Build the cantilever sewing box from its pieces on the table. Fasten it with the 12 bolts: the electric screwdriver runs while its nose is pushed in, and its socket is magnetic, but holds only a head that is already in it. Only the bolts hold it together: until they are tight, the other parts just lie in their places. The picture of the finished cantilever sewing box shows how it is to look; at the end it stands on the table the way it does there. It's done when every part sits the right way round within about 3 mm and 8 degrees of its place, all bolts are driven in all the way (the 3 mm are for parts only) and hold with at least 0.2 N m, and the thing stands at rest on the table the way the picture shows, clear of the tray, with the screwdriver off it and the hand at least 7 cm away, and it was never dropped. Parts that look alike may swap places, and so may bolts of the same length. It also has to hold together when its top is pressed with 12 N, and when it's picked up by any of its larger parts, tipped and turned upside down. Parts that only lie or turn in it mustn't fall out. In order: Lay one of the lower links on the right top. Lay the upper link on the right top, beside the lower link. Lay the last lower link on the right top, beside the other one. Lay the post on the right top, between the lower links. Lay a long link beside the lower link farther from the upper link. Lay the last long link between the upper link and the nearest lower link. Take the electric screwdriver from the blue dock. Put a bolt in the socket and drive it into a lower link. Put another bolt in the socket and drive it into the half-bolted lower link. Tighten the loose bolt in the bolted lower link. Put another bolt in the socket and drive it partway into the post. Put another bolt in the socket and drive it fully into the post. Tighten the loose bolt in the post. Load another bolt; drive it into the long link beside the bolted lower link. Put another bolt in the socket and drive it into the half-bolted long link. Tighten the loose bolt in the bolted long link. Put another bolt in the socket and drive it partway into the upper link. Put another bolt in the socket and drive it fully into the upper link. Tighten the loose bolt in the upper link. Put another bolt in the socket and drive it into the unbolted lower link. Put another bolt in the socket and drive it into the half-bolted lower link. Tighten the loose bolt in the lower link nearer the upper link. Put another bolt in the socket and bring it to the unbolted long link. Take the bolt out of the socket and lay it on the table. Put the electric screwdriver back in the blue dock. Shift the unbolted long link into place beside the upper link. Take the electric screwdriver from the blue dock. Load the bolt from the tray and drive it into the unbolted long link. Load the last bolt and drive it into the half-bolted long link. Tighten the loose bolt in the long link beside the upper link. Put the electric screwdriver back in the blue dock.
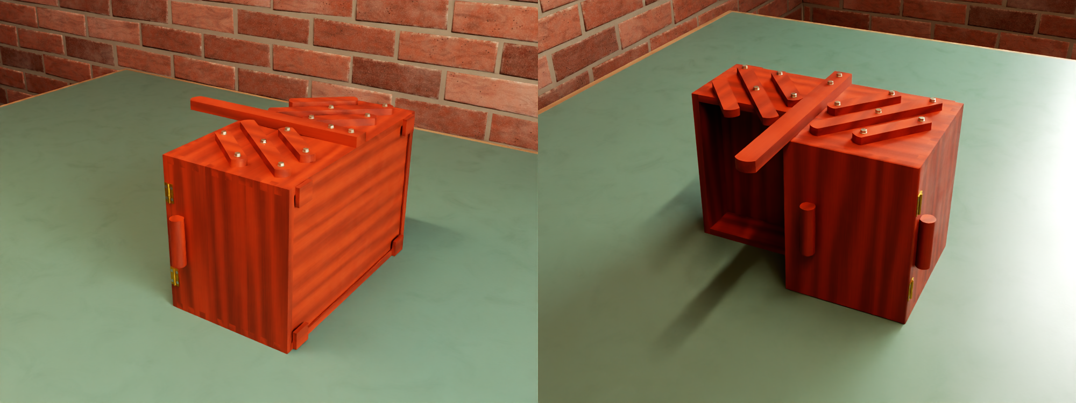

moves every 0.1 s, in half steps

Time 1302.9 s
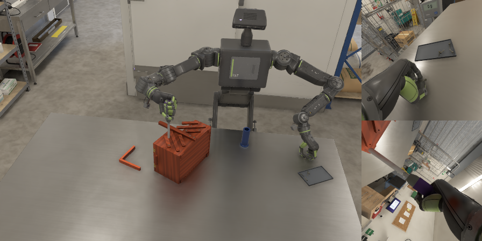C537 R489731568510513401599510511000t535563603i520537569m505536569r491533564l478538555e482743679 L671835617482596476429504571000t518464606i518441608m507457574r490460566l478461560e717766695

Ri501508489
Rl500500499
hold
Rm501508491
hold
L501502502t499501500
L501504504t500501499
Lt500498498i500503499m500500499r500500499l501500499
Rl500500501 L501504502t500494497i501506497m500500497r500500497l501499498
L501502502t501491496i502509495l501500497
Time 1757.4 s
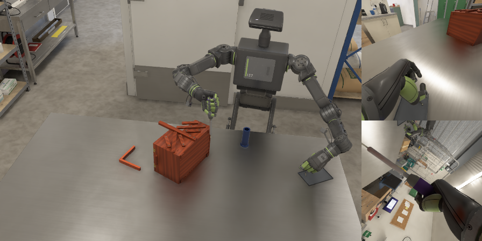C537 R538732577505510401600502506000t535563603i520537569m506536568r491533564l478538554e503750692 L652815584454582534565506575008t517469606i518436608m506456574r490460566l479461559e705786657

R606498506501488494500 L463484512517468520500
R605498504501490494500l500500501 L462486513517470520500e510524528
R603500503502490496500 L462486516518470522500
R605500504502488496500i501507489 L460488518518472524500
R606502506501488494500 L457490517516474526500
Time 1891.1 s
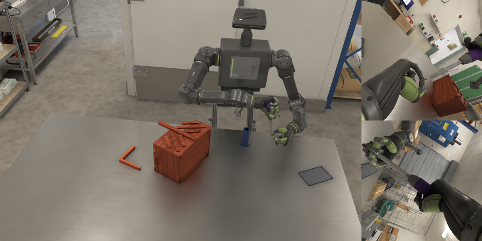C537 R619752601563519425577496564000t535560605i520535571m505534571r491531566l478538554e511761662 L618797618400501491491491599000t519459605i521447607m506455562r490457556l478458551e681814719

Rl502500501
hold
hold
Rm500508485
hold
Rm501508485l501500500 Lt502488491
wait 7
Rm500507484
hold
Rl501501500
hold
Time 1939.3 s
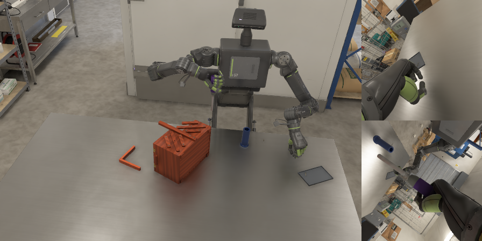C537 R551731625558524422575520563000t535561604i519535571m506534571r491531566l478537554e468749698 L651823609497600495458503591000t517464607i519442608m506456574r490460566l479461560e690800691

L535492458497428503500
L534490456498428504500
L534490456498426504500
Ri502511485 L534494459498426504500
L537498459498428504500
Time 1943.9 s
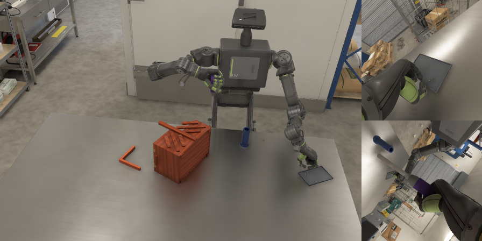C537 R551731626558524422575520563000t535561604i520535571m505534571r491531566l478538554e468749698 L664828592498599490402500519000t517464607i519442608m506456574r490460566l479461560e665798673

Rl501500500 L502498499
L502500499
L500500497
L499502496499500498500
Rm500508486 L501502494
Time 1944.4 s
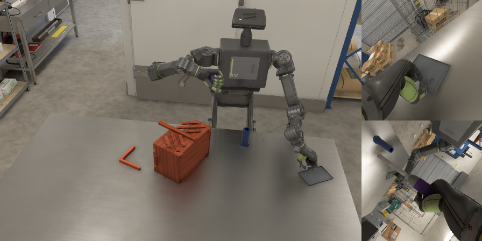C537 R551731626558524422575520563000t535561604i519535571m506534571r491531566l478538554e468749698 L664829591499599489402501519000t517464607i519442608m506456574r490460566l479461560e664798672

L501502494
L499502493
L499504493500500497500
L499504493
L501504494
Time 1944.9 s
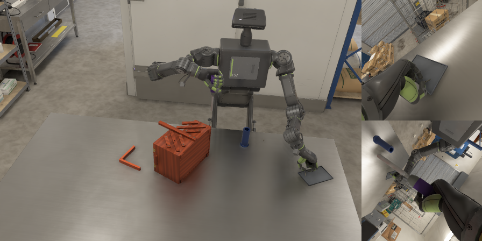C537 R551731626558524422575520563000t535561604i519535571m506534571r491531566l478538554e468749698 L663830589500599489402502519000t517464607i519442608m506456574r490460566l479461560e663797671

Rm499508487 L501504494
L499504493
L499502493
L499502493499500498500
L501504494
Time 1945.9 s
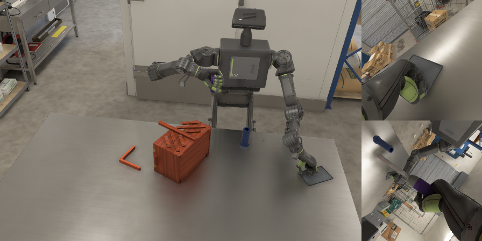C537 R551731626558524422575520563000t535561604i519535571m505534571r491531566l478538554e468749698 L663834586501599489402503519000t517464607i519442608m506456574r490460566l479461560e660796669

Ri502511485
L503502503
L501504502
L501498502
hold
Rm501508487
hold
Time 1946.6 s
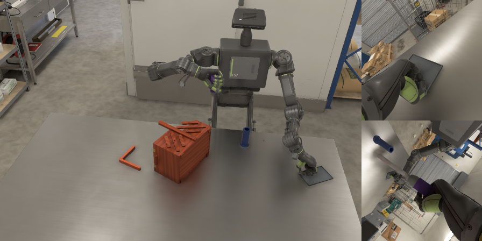C537 R551731625558524422575520563000t535561604i520535571m506534571r491531566l478538554e468749698 L663834586501599489402503519000t517464606i519442608m506456574r490460566l479461560e660796669

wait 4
Rm500508487r498511485
Lt501501500
hold
L504500502500498500500
L505502503t500499499i500502499
Rm499508487 L503502503t500496498i501504498m500500498r500500498l500500498
Lt500494497i501506497m500500497r500500497
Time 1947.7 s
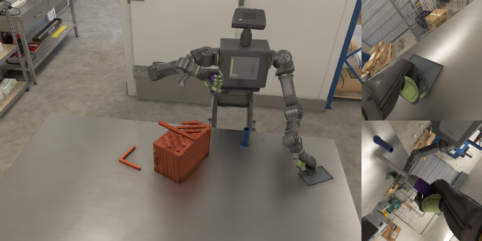C537 R550731626558524422575520563000t535561604i520535571m505534571r491531566l478538554e468749698 L663834586501599489402503518000t518462605i519445607m507456573r490460565l479461559e660796669

L501502502t500494498m500500497l501500497
Lt500498500i500501500m500500497r500500497l501499497
Lt500497499i500502499m500500497r500500497
Lm500500497l500500498
Rr499511485 Lt500496499i500504499m500500497r500500497l500500498
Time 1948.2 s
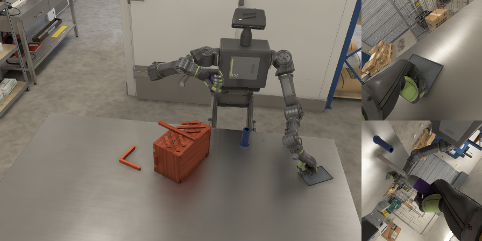C537 R550731626558524422575520563000t535561604i520535571m505534571r491531566l478538554e468749698 L663835586501599489402503518000t518460604i519446606m507456568r490460561l479460555e660796669

Lm500500497l500500498
Rm500508486 Li501504499m500500497r500499497l500499498
Li501504498m500500497l500499498
Lt501496498r500499498
Lm500499498r500499498l500499498
Ri501511485
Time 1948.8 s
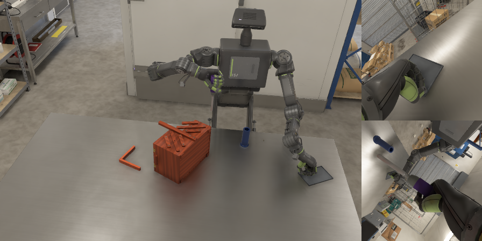C537 R550731626558524422575520563000t535561604i520535571m505534571r491531566l478538554e468749698 L663835586501599489402503518000t518460605i519447607m507456563r490459557l479459551e660796669

Lr499499499
Lr499498499
Rm501508487
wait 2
L501500502
L501498502
L501494502
L501486502
Rm500508486 L501474502t500495498
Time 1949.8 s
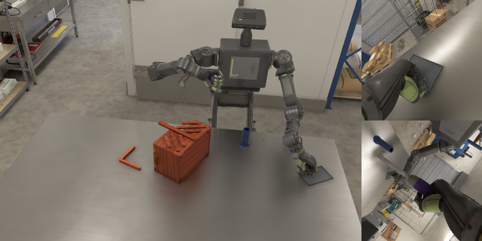C537 R551731625558524422575520563000t535561604i519535571m506534571r491531566l478538554e468749698 L663833586501599489402503518000t518460605i519447607m507455563r490457556l478458551e660796669

L503454503
L503436503
Rr499511485 L503418500i501505498
L503408500501500502500
L501412502
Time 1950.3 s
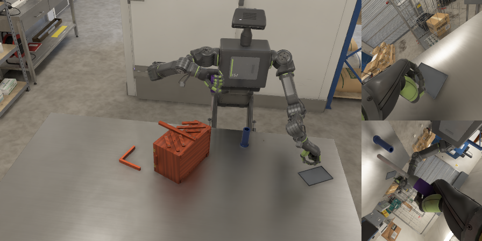C537 R551731626558524422575520563000t535561604i519535571m506534571r491531566l478538554e468749698 L663813586501599489402503518000t518459606i520447607m507455563r490457556l478458551e662791666

Rm499508487 L500424503
L501442502
Ri502511485 L503460503t501495497
L503480503
hold
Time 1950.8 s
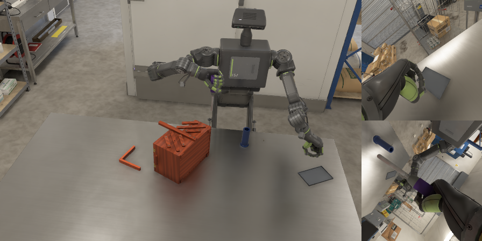C537 R551731626558524422575520563000t535561604i520535571m505534571r491531566l478538554e468749698 L663802586501599490402503518000t518460606i520447607m507455563r490457556l478458551e662786662

hold
hold
Rm500508487
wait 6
L501498504500504500500
Rm501508487l501499500 L499500506500512500500e516504507
L500502510502522499500
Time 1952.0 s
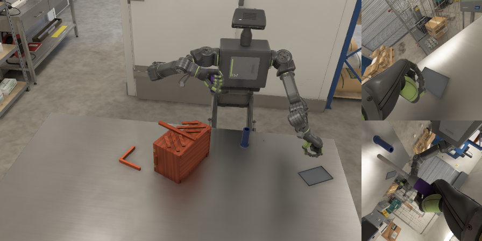C537 R550731625558524422575520563000t535561604i520535571m506534571r491531566l478537554e467749698 L663803586500599490403503524000t518460606i520447607m507455563r490457556l478458551e663786663

L501504514500532497500
L500508518500542497500
L499510521503552497500
Rl501501500 L498510523505556496500
Rm500508486 L498510523503556497500
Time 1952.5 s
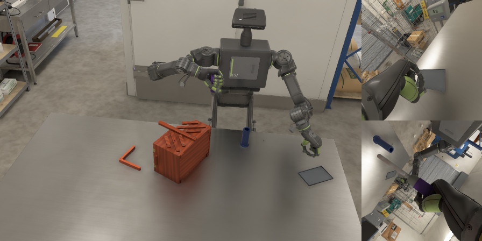C537 R551731626558524422575520563000t535561604i520535571m506534571r491531566l478537554e468749698 L662805591500600492423505564000t518460606i520447607m507455563r490457556l478458551e674792671

L496512524503556497500
L496510524503556497500
L496510524502556496500e552502538
Rm499508487 L498510523502556496500
L498512523503556497500
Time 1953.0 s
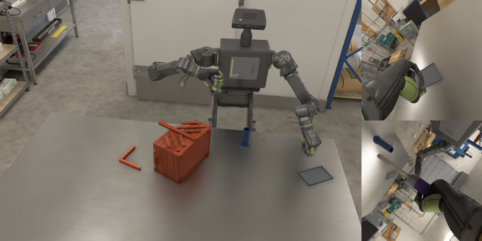C537 R551731626558524422575520563000t535561604i520535571m505534571r491531566l478538554e468749698 L661809597501600495466505594000t518460606i520447607m507455563r490457556l478458551e687795682

L498510525504556499500
Ri501511485 L498510525503556497500i500504497
L498512523503556497500
L498512523503556497500
L496512524504558499500
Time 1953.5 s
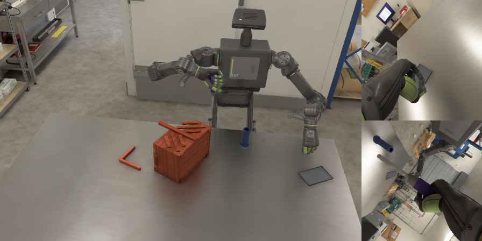C537 R551731626558524422575520563000t535561604i519535571m505534571r491531566l478538554e468749698 L660813604502600498519501598000t518459605i519447607m507455563r490457556l478458551e698792690

L495510522503556500500
L498510523503556500500
Rm500508487 L498510523504556499500
L496510524504558499500
L496512524503558500500
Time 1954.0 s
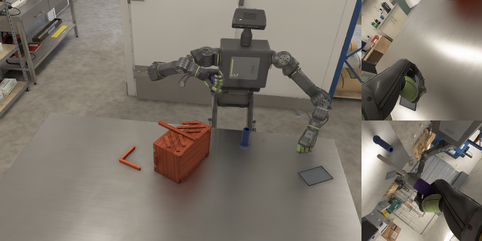C537 R551731625558524422575520563000t535561604i519535571m505534571r491531566l478538554e468749698 L659816610502600501566498575000t518459605i519447607m507455563r490457556l478458551e703787692

L496512524503556500500
L496510524506556501500
L496510524506558501500
L496510524504558502500
Rm501508487 L495510522504556502500
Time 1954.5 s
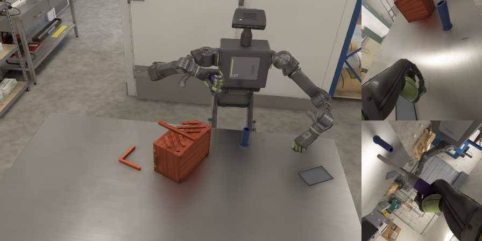C537 R551731625558524422575520563000t535561604i519535571m505534571r491531566l478538554e468749698 L658819616503600503595496531000t518459605i519447607m507455563r490457556l478458551e702786688

L496512524506556501500
L496512524506558501500
L496510524506558501500
L495510522504556502500
Ri502511485 L495512522504556502500
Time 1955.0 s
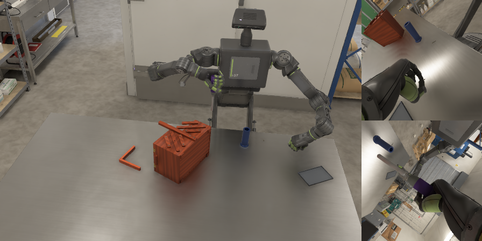C537 R551731625558524422575520563000t535561604i519535571m506534571r491531566l478538554e468749698 L657823622504600506597497478000t518459605i519447607m507455563r490457556l478458551e697784681

Rm500508487 L494512524506556501500e479488468
L495514522506556501500e487474469
L495516522506558501500e493466469
L497522521503548500500e492474475
L498528517503532500500
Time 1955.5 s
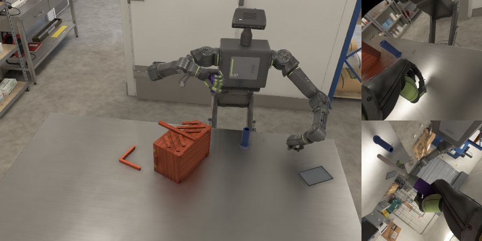C537 R551731625558524422575520563000t535561604i520535571m506534571r491531566l478538554e468749698 L656828627507599508576499435000t518459605i519447607m507455563r490457556l478458551e694779674

Rm499508487l501500501 L499530508503516500500
L499528506500506500500
L500518503t501497499i501502499
L501508502500500500500t500499500i500501500
Lt500502500i500498500
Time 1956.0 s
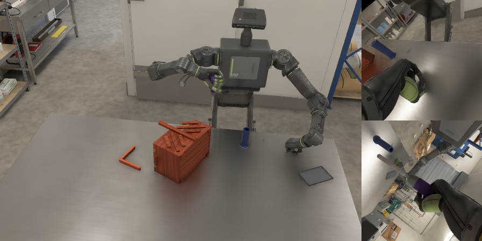C537 R551731626558524422575520563000t535561604i520535571m505534571r491531566l478538555e467749698 L656834628508599508572500431000t518459606i519447607m507455563r490457556l478458551e692780673

Lt500504500i499496500
hold
Rl501501500 Li499497500m500501505r500501502l500501501
Lt500502500m500501506r500502506l501502505
Rm500508487 Li500499500m500500507r500502505l500502504
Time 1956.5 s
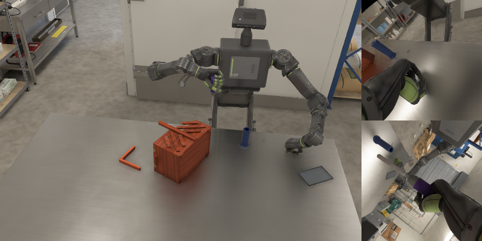C537 R551731626558524422575520563000t535561604i520535571m505534571r491531566l478538555e467749698 L656834628508599508572500431000t518464606i518442607m507456568r490459559l479460553e692780673

Rl501500500 Lm500500502r500501507l501501506
Lm500500502r500501505l500501504
Lm500500502l501501504
Ri501511485 Lr500500502l500500502
Lm499500502
Lm499500502
Lm500500502
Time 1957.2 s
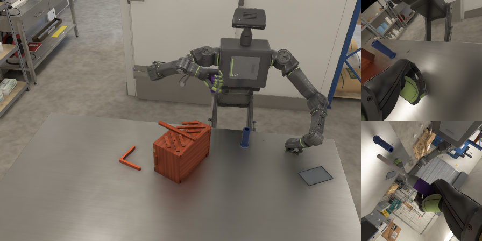C537 R551731626558524422575520563000t535561604i519535571m505534571r491531566l478538555e467749698 L656834628508599508572500431000t518465606i519442607m506456573r490459566l479461559e692780673

Lm500500502
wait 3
Rm501508487
L500496503
L500492503
L501486502498496501500
L503478503498480501500
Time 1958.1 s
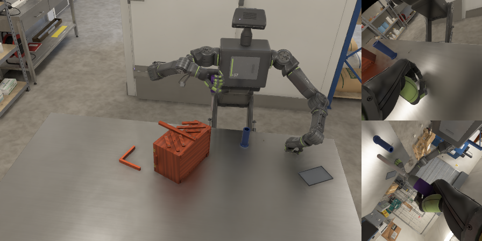C537 R551731625558524422575520563000t535561604i519535571m506534571r491531566l478538555e467749698 L656832628507599508575500433000t518465606i519442607m506456574r490459566l479461559e692780673

Rl501499500 L504474505497460503500
Rm500508487 L507480505495440504500
L508488506494428505500e559498562
L508494506494422505500
Ri502511485 L505496506494422505500
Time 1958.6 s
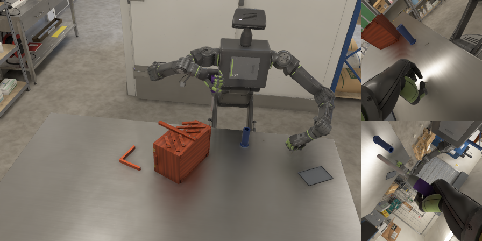C537 R551731626558524422575520563000t535561604i519535571m506534571r491531566l478537555e468749698 L657828629500600505599501488000t518465606i519442607m506456574r490459566l479461559e705779687

L505498506492422506500
Rm499508487l501501500 L505500506494422508500
L505500506495422507500
L505500506495422507500
L505498506496422508500
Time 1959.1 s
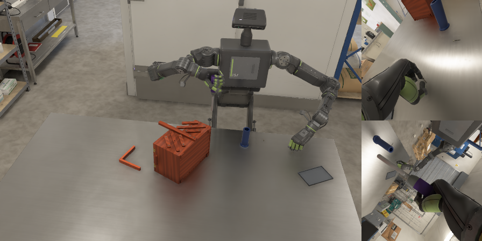C537 R551731626558524422575520563000t535561604i520535571m505534571r491531566l478538554e468749698 L658829629494600498586506551000t518465606i519442607m506456574r490459566l479461559e718773706

L504498507500422510500e520480549
L504498507502424512500e504514549
L504498507502426512500
L504500507502424512500e482552541
L504498505503422513500
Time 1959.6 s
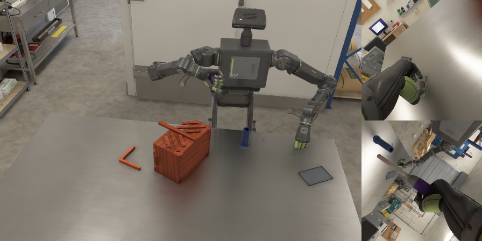C537 R551731625558524422575520563000t535561604i520535571m505534571r491531566l478538554e468749698 L658829631487599492531511594000t518465606i519442607m506456574r490459566l479461559e719777718

Rm500508487r498511484 L507500505504422515500
L507500505504422515500
L507500505504422515500
L505500506506422516500
L504500507506430513500
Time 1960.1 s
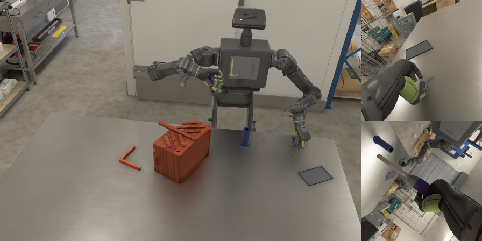C537 R551731626558524422575520563000t535561604i520535571m505534571r491531566l478538554e468749698 L660828632480596483453506588000t518465606i519442607m506456574r490459566l479461559e703799724

Rr499511485 L502500506506440511500
L501500504505454509500
L500500503504466507500
Ri501511485 L500502503503482503500
L500500503
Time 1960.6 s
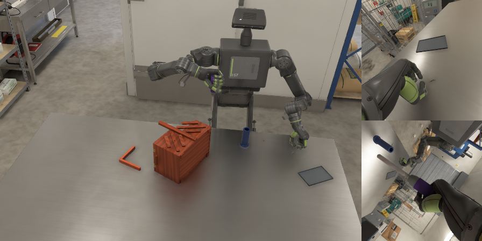C537 R551731626558524422575520563000t535561604i520535571m505534571r491531566l478538554e468749698 L661829632480596478427500569000t518465606i519442607m506456574r490459566l479461559e691809722

Rm501508487
hold
hold
hold
hold
hold
Rm500508487
hold
hold
hold
hold
hold
Rm499508487
Ri502511485
Rl501500500
hold
hold
hold
hold
hold
Rm500508487
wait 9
Rm501508487
hold
hold
hold
Ri501511485 L500500500
hold
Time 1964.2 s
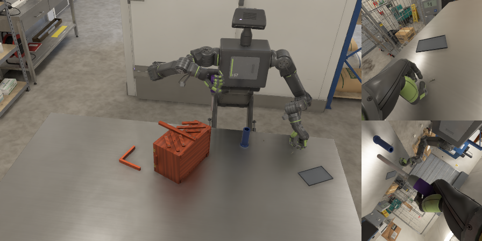C537 R551731626558524422575520563000t535561604i520535571m506534571r491531566l478538554e468749698 L660829632480596479428500569000t518465606i519442607m506456574r490459566l479461559e691809721

Rm500508487 L499502498
L495502497499498498500
L495504497
L496504495
Rm499508487 L496504495499500498500
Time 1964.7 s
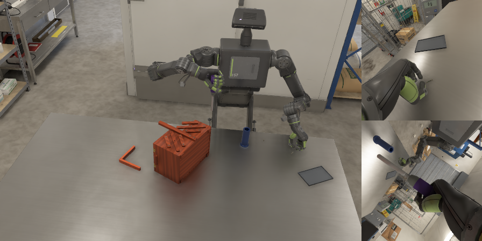C537 R551731626558524422575520563000t535561604i519535571m506534571r491531566l478538554e468749698 L659830631481596478427501568000t518465606i519442607m506456574r490459566l479461559e689810720

L493504495
L493504495497498500500
L493504495497498500500
L493506495499500498500
Rr499512486 L496506495499500498500
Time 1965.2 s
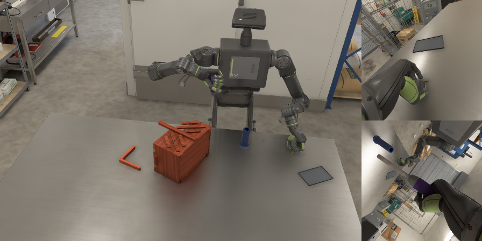C537 R551731626558524422575520563000t535561604i519535571m505534571r491531566l478538554e468749698 L657832629482596477427503568000t518465606i519442607m506456574r490459566l479461559e687811719

L497506497499498498500
L496506498
Rm500508487 L497506500
Rr499511485 L498508501
L501508502
